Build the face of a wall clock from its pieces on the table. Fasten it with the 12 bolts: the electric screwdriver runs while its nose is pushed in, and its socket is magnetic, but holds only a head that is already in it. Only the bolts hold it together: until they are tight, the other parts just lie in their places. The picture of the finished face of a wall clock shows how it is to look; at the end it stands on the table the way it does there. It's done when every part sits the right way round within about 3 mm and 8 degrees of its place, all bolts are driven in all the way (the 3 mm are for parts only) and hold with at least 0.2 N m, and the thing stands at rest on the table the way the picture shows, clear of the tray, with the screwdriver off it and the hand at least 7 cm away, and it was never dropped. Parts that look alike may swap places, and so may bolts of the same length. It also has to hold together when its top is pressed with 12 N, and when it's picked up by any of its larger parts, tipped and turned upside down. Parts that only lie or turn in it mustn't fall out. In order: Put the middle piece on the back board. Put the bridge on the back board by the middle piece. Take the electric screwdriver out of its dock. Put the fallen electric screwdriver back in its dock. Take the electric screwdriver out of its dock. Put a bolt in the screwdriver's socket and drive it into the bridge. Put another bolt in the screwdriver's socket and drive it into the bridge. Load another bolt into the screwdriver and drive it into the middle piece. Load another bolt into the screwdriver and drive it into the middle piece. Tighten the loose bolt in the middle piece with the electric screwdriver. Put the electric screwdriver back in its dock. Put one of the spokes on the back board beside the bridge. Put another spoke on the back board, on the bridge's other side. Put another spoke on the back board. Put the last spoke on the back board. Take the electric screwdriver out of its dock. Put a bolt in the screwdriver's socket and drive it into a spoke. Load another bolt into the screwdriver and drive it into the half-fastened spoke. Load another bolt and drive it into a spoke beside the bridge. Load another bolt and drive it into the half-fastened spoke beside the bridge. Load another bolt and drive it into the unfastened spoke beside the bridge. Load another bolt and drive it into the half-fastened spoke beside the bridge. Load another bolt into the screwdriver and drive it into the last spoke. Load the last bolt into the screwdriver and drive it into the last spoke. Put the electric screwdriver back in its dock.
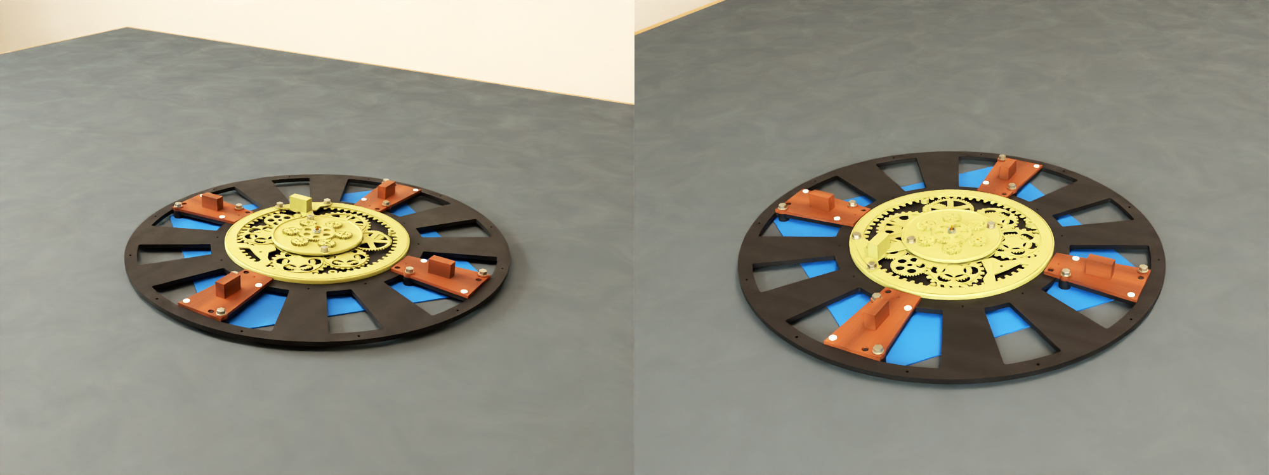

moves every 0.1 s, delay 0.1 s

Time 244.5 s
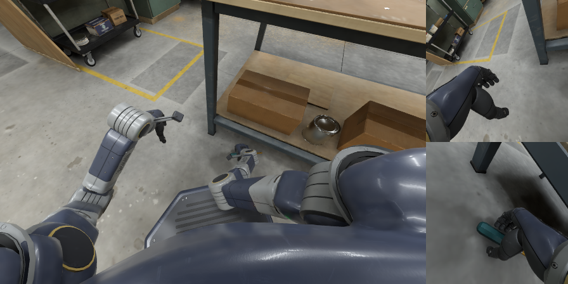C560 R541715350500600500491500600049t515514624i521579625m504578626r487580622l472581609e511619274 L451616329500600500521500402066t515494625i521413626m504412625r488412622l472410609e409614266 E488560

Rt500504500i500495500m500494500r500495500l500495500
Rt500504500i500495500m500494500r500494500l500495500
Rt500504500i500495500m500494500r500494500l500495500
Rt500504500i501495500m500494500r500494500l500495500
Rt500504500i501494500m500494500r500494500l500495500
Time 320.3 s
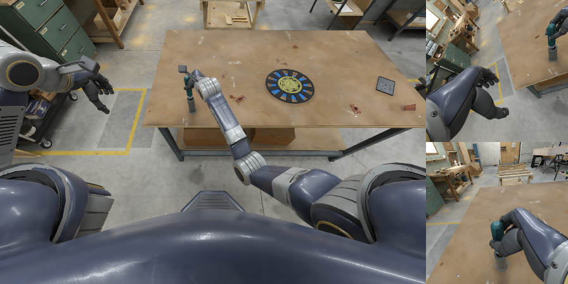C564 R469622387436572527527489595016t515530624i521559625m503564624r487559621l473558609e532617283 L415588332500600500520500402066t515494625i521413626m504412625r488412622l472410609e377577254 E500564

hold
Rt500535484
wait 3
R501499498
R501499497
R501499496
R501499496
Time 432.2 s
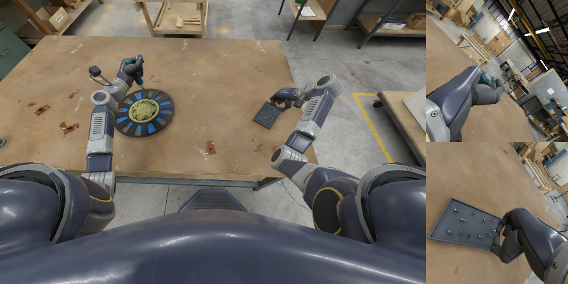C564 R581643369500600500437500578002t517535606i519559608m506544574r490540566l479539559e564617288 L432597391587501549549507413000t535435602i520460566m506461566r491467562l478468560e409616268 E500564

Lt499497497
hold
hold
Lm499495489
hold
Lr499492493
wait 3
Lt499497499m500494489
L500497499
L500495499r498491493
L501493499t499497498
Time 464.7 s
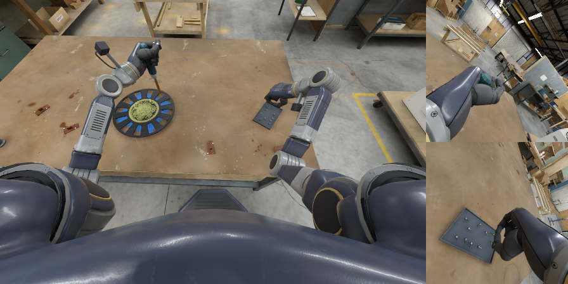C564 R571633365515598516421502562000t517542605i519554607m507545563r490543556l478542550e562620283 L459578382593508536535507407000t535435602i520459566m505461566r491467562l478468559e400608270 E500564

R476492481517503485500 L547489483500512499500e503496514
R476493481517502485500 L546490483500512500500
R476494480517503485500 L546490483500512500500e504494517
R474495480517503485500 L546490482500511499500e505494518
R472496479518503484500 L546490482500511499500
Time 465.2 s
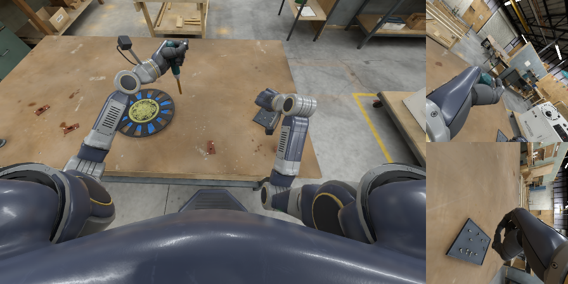C564 R557627355545577545426504568000t517542605i519554607m507545563r490543556l478542550e553630252 L488573371599505512511507401000t535435602i520459566m505461566r491467562l478468559e403606280 E500564

R470497478518503484500 L546490482500512499500l500491491e509493522
R468498479517502485500 L546489483500512500500
R468499480516502485500 L546490484500511500500
R470500483516503485500 L545490484500511499500e516491523
R471499490516503486500 L545490483500511499500t499497499
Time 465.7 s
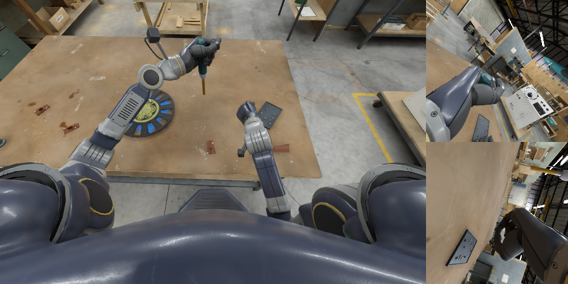C564 R541624345565544562430502572000t518542605i519554607m507545563r490543556l478542550e557628230 L513567361599503490490506401000t535435602i520459566m505461566r491467562l478468559e410602292 E500564

R473498498514502488500 L545491482501511500500r499491493e520492523
R477498509509501492500 L543495483500510500500
R482498517 L538502484500508499500e520499513
R486498519502500498500 L527510485
R488499516 L516516487
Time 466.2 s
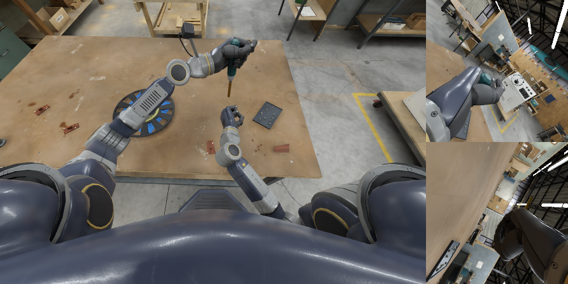C564 R529623348572523566432500574000t518542605i519554607m507545563r490543556l478542550e557630237 L534565352596500472472507404000t535435603i520459566m505461566r491467562l478468559e420600300 E500564

R492499511 L509513490500500501500t499497497
R495499506 L506508494
Rt503512493
Ll501491491
Ri503487491 L499499499
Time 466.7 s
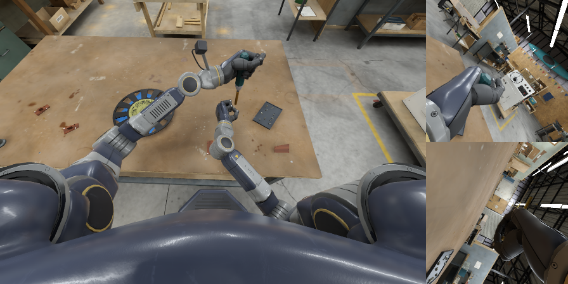C564 R525623353572521566432500574000t518542605i519554607m507545563r490543556l478542550e555630245 L540571348596500472472507404000t534434601i520459566m505461566r491467562l478468559e422603299 E500564

L499499499501500501500
Lr498491494
hold
Lt499498499
hold
Ll500492491
hold
Li501494489r499492493
R500499500501501500500
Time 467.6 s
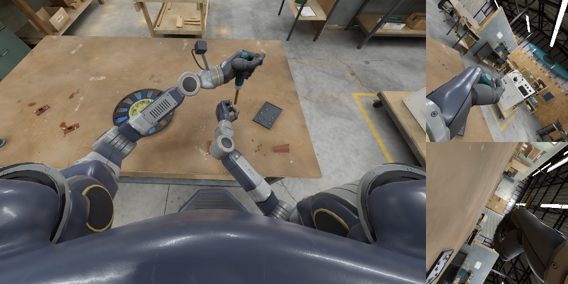C564 R525623353572521566432500573000t518542605i519554607m507545563r490543556l478542550e555630245 L539571349596501472472507404000t534435602i520459566m505461566r490467563l478468560e422603299 E500564

hold
R500500499500500500500 Lr500491493
hold
hold
R500499499
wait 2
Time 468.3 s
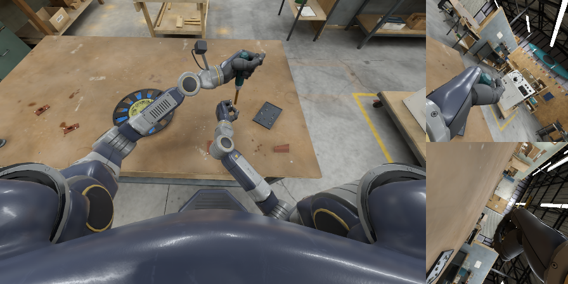C564 R525623353572521566433500574000t518542605i519554607m507545563r490543556l478542550e555630245 L539571349596501472472507404000t534435602i521459566m505461566r491467562l478468560e422603299 E500564

Ll500492491
hold
Rt502512493
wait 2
Ri503487490
R501498501500495500500
R502497504500491500500
R503496505500489500500 Lr499491494
R503496505500489500500
R502496503501493500500
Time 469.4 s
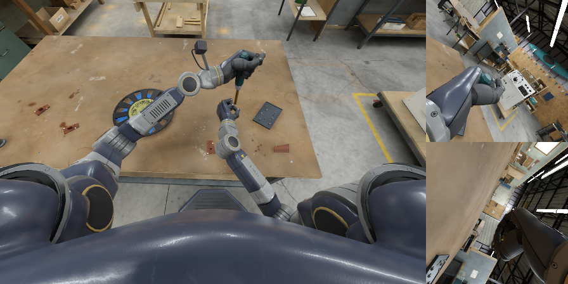C564 R525622355564521573425500566000t518542605i519554607m507545563r490543556l478542550e556630241 L539571349596501472472507404000t534435602i521459566m505461566r491467562l478468560e422603299 E500564

hold
R500498499500499500500
Lr498492493
Ll500492490
R500500499
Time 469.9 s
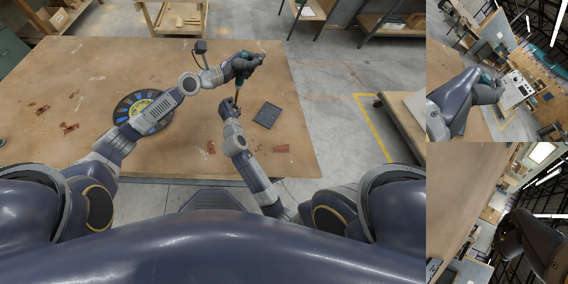C564 R525621357559521578421500561000t518542605i519554607m507545563r490543556l478542550e556630239 L539571349596501472472507404000t534435602i521459566m505461566r490467562l478468559e422603299 E500564

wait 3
Lr500491494
hold
R500499498
hold
R500498497
hold
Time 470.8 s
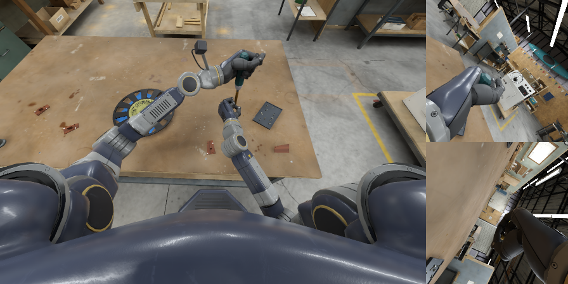C564 R525621356559521578421500561000t518542605i519554607m507545563r490543556l478542550e556630239 L539571349596501472472507404000t534435602i521459566m505461566r491467562l478468559e422603299 E500564

R499498498500499500500
R499498498500498500500 Lt500498499
R500498498500496500500
R501498498500494500500 Ll501491491
R501499499500492500500 Li500494489
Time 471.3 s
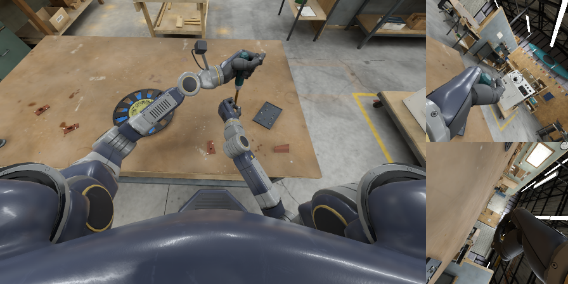C564 R525620356555521581417500556000t518542605i519554607m507545563r490543556l478542550e556630236 L539571349596501472472507404000t535435602i521459566m505461566r491467562l478468559e422603299 E500564

R501499499500490500500i503486490
R500499499500498500500 Lr499492493
R500500500500509500500 Lt499498498
R499500500500516500500
R499499500501518500500 L500499499
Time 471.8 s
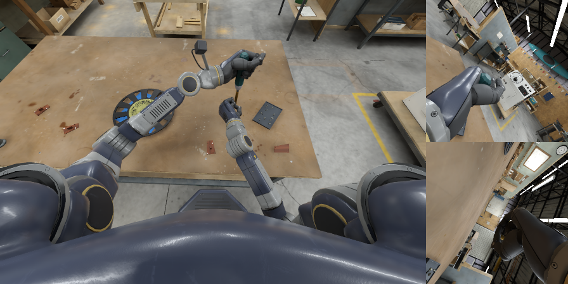C564 R525621356556522580418500557000t518542605i519554607m507545563r490543556l478542550e556630236 L539571349596501472472507404000t535435602i520459566m505461566r491467562l478468559e422603299 E500564

R499498499501508500500 Lm501495489
R500498498500495500500t501512493 Li501494489l500492491
R501498498500492500500
hold
R501500499 Lm500495489
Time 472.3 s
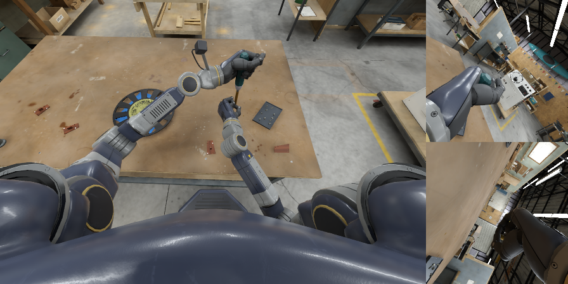C564 R525620356559521578421500561000t518542606i519554607m507545563r490543556l478542550e556630239 L539571348596501472472507404000t535435601i520459566m506461566r491467562l478468559e422603299 E500564

Lt499498499
R500500499
hold
Lm499495489
R500500499 Lt499498499
R500501499500499500500
R500501499500498500500
